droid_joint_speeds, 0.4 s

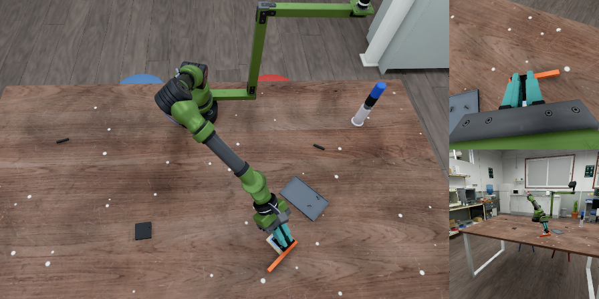R joints 14 51 51 96 -94 19 -133, 542 267 88, 55 44 -71, 63 -78 0, 13. Camera 773 56 1013, -51 4 -86, 4 100 2

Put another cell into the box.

[-0.08, -0.36, 0.18, 0.37, 0.24, 0.22, -0.07, 0.63]
